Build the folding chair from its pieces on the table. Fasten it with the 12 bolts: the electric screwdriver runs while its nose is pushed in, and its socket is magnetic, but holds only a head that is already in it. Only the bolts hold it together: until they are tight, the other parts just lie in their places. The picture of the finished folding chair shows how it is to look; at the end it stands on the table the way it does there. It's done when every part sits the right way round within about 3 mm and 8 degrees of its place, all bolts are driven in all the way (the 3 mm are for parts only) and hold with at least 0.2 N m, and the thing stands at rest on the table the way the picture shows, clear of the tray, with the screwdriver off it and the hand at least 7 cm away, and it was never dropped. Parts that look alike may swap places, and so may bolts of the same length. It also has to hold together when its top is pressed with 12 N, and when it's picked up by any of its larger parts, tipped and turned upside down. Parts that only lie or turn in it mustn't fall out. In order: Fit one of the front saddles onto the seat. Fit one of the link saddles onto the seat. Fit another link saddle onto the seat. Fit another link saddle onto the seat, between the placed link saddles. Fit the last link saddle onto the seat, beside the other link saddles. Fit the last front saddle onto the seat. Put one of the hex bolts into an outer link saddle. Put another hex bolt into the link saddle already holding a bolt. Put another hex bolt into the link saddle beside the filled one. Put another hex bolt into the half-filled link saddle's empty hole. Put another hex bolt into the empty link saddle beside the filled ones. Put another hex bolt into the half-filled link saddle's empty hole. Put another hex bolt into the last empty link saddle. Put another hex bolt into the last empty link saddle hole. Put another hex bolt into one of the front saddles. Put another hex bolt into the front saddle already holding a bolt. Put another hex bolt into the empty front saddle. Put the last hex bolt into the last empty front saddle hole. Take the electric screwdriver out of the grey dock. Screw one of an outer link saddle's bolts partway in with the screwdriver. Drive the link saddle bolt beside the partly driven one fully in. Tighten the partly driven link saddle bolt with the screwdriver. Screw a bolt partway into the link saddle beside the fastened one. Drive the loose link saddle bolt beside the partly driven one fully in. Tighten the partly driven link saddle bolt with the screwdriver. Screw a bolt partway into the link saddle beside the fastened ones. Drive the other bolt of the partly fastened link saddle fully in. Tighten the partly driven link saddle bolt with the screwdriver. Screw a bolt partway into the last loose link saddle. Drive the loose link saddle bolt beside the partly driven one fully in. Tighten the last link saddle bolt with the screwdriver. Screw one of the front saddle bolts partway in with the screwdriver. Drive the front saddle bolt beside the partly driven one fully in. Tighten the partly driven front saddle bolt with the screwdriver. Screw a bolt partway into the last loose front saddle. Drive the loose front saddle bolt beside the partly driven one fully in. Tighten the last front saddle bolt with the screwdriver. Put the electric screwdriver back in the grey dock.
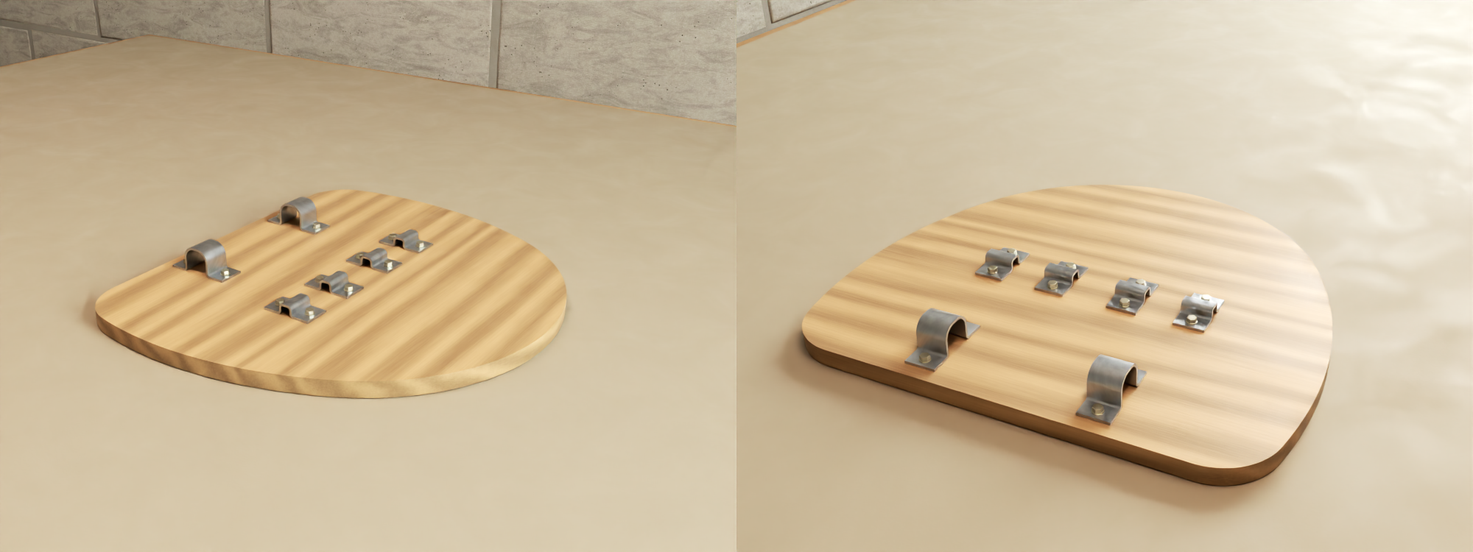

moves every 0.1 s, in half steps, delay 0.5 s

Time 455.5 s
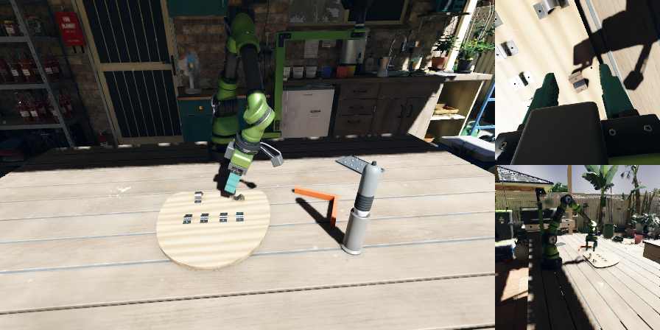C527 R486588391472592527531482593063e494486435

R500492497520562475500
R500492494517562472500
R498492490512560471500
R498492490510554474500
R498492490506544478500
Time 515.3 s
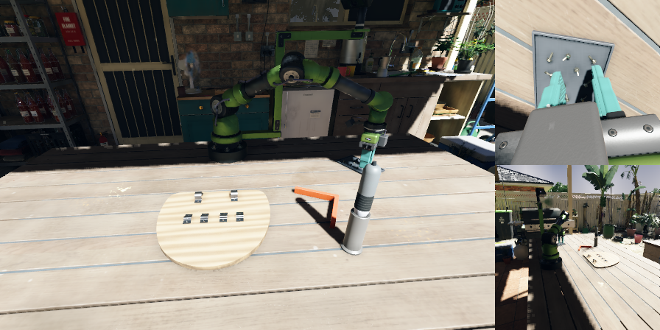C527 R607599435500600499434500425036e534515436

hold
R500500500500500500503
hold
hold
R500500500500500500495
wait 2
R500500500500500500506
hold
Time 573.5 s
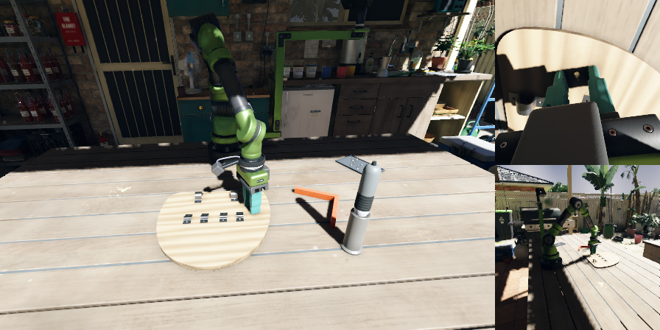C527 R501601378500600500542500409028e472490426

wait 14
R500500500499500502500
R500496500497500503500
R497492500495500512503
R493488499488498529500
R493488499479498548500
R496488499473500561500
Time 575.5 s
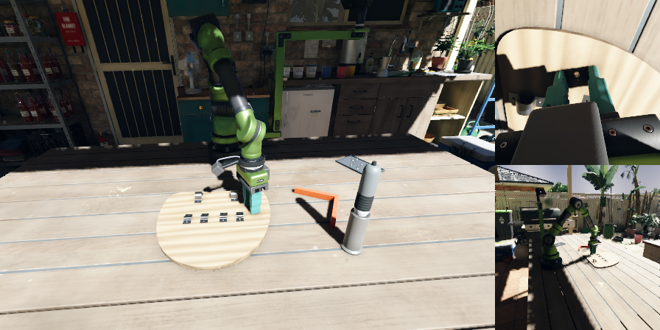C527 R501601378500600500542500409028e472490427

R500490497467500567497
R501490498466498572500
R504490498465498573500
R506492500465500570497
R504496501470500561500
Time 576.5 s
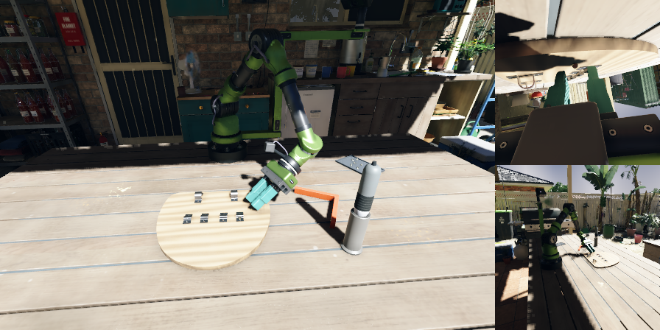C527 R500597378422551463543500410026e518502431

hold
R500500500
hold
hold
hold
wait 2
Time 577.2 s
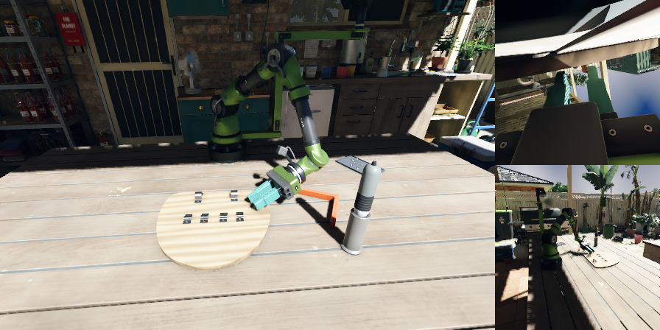C527 R501596378417538460544500410026e524507431

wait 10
R500502500
R500506500
R499506502
R499506502
hold
hold
hold
hold
hold
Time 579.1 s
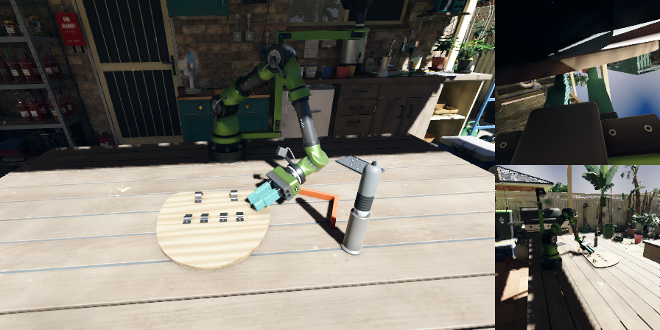C527 R501598378417538460544500410026e524508431

R500500500500500500493
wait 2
R500500500500500500493
hold
R500500500500500500496
hold
R500500500500500500497
hold
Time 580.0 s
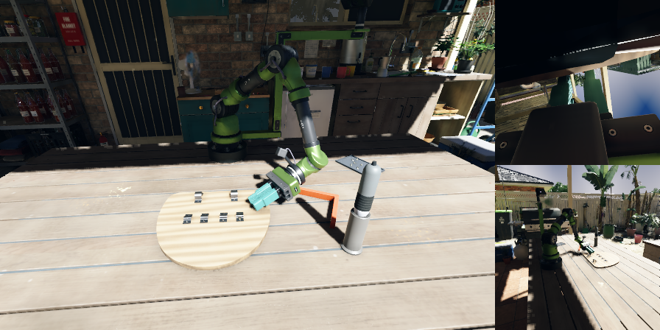C527 R501598378417538460544500410012e524508431

hold
hold
hold
hold
hold
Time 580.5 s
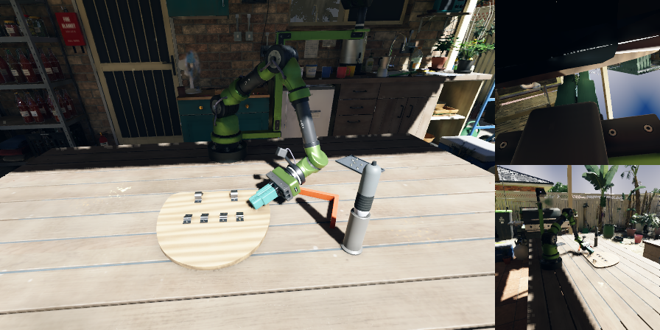C527 R501598378417538460544500410006e524508431

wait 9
R500496500500500497500
R503492500502500494500
R500486500508504485500
R497482500511512475500
R493484499512530465500
R491490498512548460500
R490494496509560457500
R489498498504566453500
R489500498497570452500
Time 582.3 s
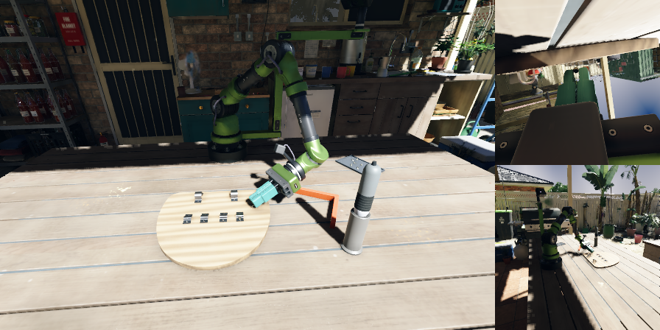C527 R500595378420551468537500407006e519502431

R490500499491570452500
R489502501487570454500
R489502498480572456500
R487504497475572462500
R488502495474572466500
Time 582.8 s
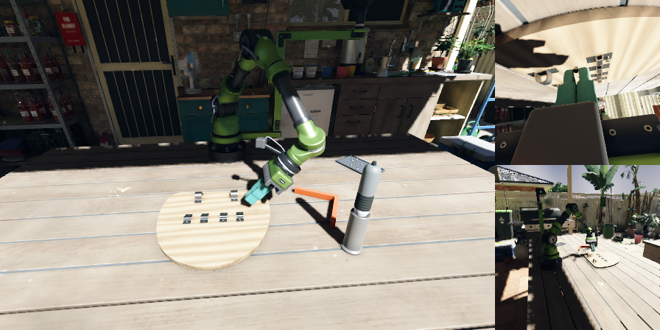C527 R498593378440579507486498401006e502498424

R488502495473576473500
R490502496472578481500
R493504496474574488500
R493506496477570493500
R493510496483554495500
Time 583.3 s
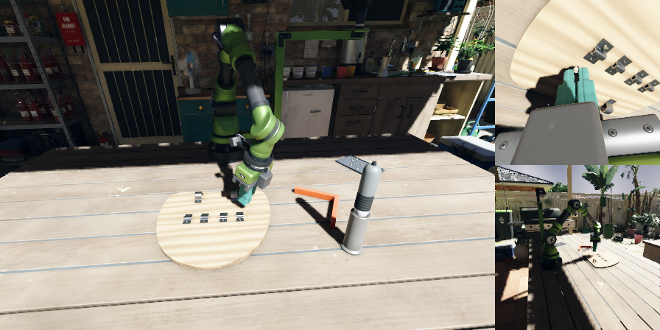C527 R495594377484597515427499431006e485491427

R494514498489534498500
R498512499494516500500
R500510500
R500506500500500500500
hold
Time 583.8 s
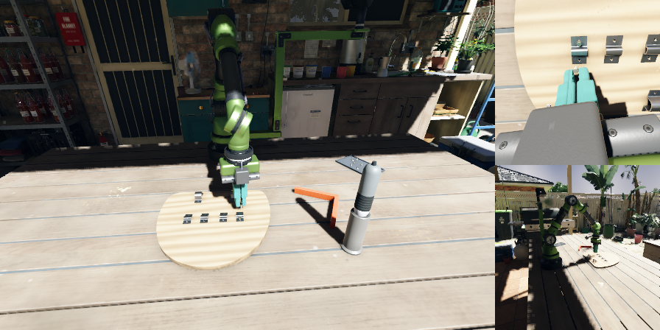C527 R492595376500600497401500489006e482485433

hold
hold
hold
hold
hold
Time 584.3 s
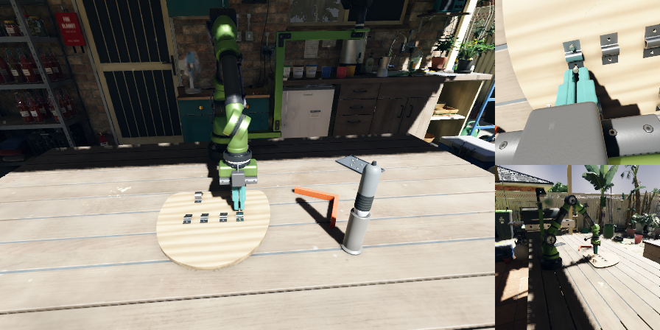C527 R492598375500600495400500496006e483486433

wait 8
R500502500
R502504501
R502506501
R502508501
R500508500
R500506500
hold
hold
hold
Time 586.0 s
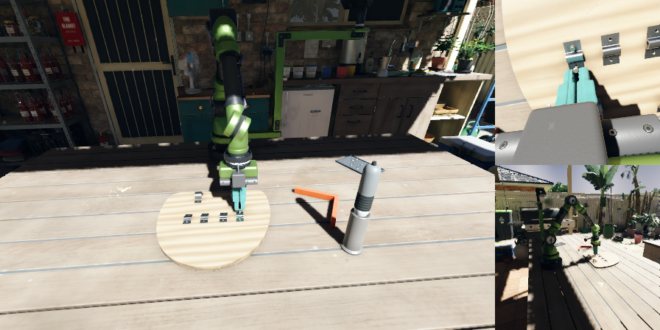C527 R492599376500600495400500496006e483486432

R500502497
hold
hold
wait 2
R500502500
R500504500
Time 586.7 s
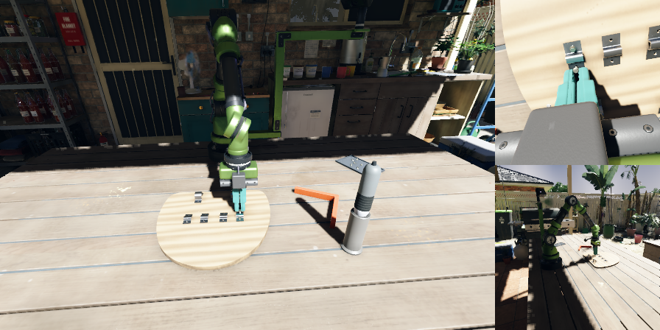C527 R492599375500600495400500496006e483486432

hold
R502502501
R502502501
R499502502
R499504502
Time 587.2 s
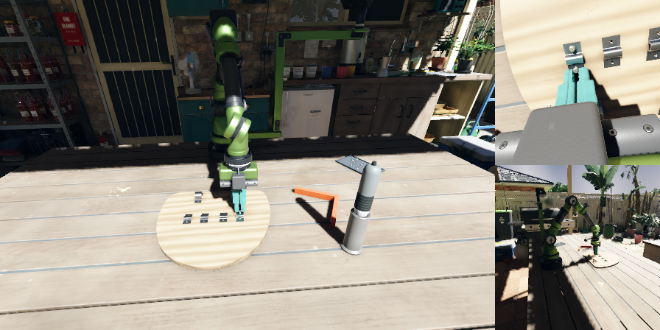C527 R492600375500600495400500496006e483487432

R497504500
R497504500
hold
R498502499
R500502497
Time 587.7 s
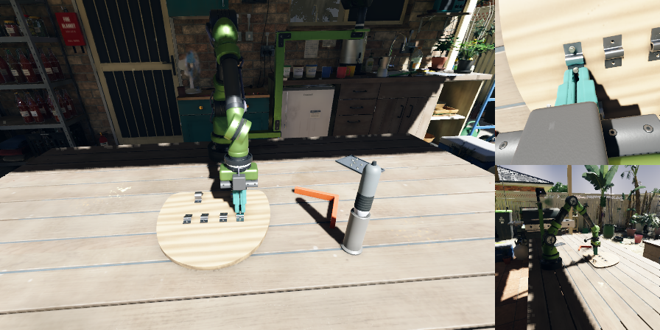C527 R492600375500600495400500496006e483487432

R501502498
hold
R503502500
R503500500
hold
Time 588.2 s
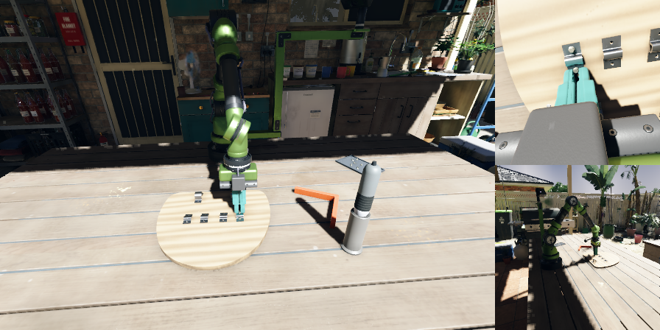C527 R492600375500600495400500496006e483487431

R500502500
hold
hold
hold
hold
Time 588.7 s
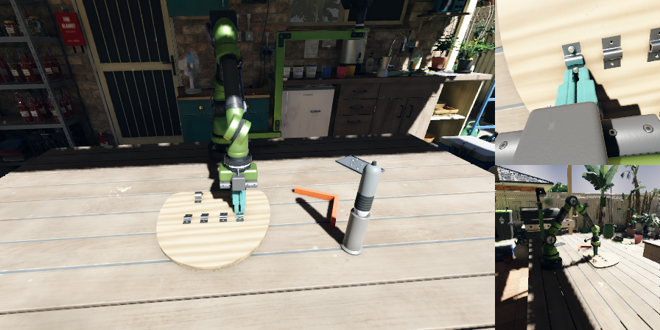C527 R492600375499600495400499496006e483487431

hold
hold
R500502500500500500520
R500500500
hold
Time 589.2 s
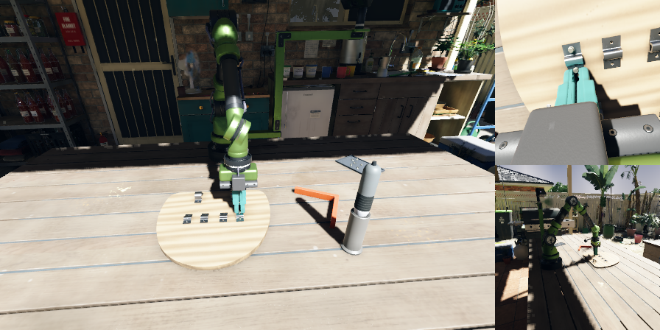C527 R492600375500600495400499496006e483487431

hold
hold
hold
hold
hold
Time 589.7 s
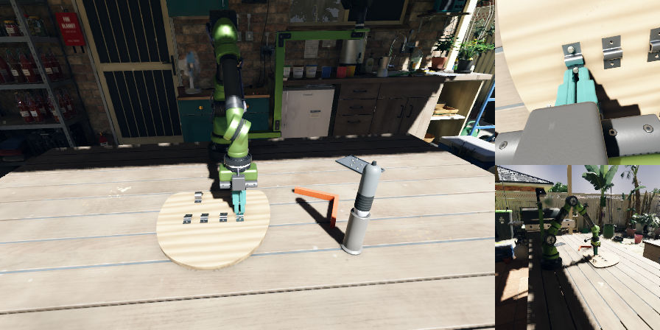C527 R492600375500600495400499496006e483487431

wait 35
R500496500
R500492500
R500482500
R503474500500502500500
R516470506503506500500
R529472515504512498504
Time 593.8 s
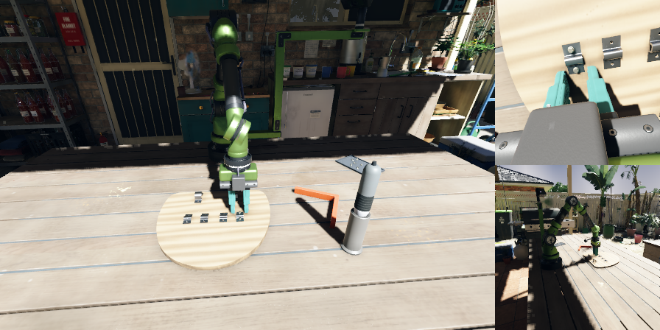C527 R492600375500600495400499496026e483487432

R550482528507520498500
R570490538510528501500
R586494544511534499500
R593496542513538498500
R596498545514540496500
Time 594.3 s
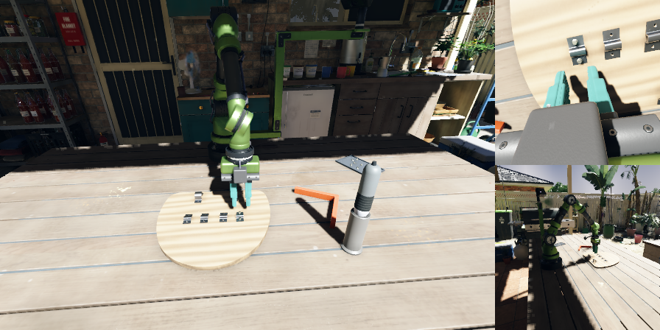C527 R495594377500600496400500501026e484484436

R598500546512540495500
R598500546512538492500
R598500546512538492500
R597498548512538492500
R598498549511538491500
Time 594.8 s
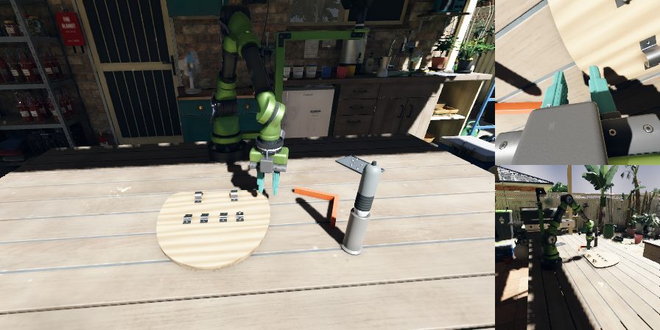C527 R520592389502600507406499535030e493484438

R599498548511540491500
R602500545509540489500
R603500543506538490500
R602500545508538488500
R602498545508540488500
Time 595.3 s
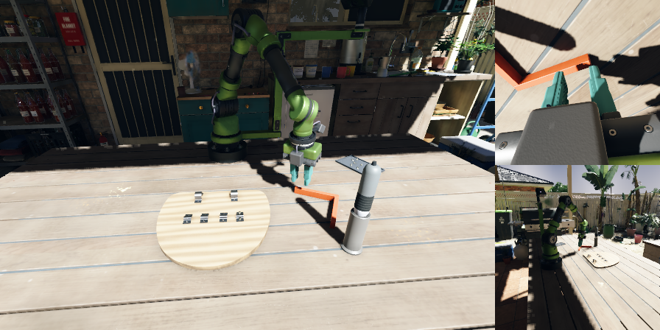C527 R544592401512598515422500563030e502486440

R599498545506540487500
R598498543506538487500
R599498539503538487500
R599498539503540487500e535512523
R595500541502538486500e531514516
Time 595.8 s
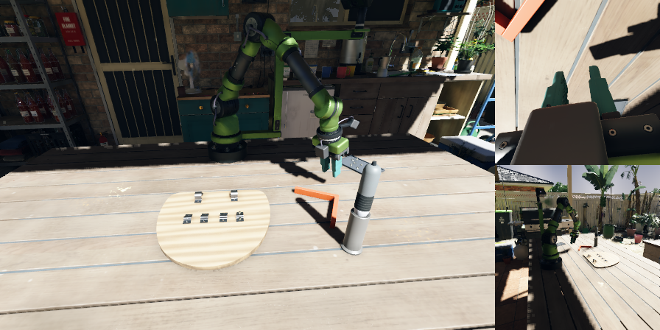C527 R574592414529595515454500589030e511488444

R582506537501532487500e527516508
R566516528501526490500e526518504
R542522519500518494500e521518497
R522526511500510497500
R507522504
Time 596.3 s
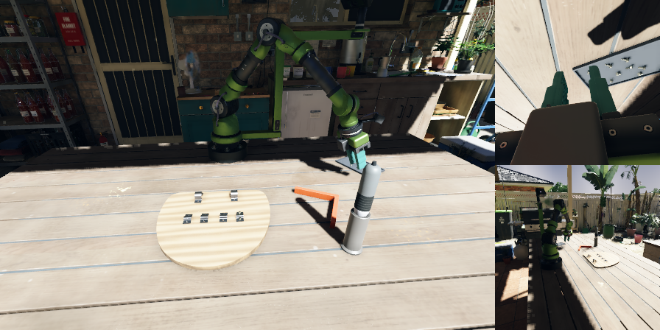C527 R598591424542591507484500599030e520491450

R503516500e502508486
hold
hold
hold
hold
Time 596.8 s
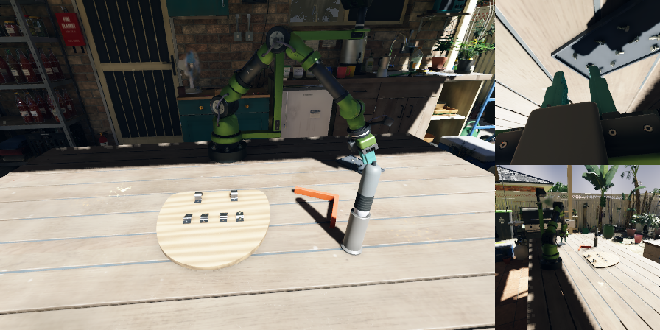C527 R608597429547588501498500600030e526496449

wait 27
R500500500500500500493
hold
R501502498500496500500
R500504500498494499504
R502504501500494497493
R500506503501494498500
R500508500
R500510500500498500493
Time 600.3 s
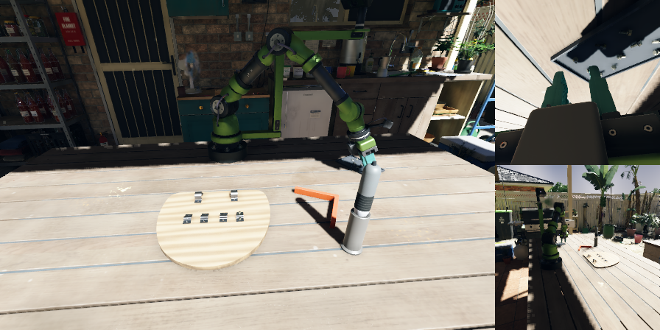C527 R608598429547588501498500600029e525497447

R501512498
R501512498
R500512500
R500510500
R499506502
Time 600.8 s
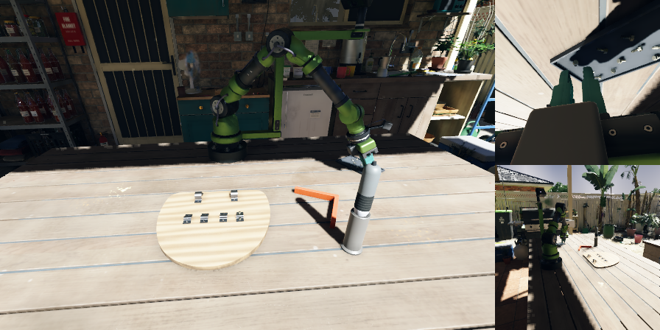C527 R608599429548588503493500600012e525498445

R500500500
hold
hold
hold
hold
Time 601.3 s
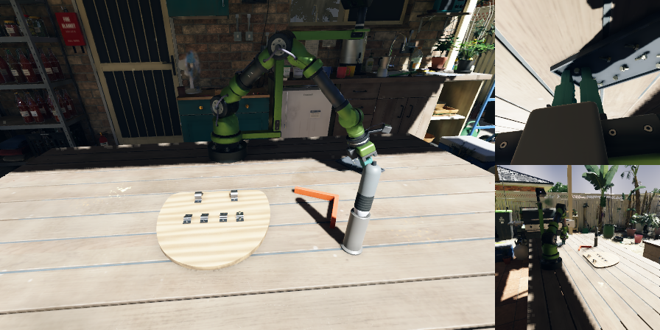C527 R608602429548588503493500600012e526499444

hold
hold
R500500500500500500497
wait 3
R498500499500500500497
hold
R500500500
hold
hold
R500500500500500500506
hold
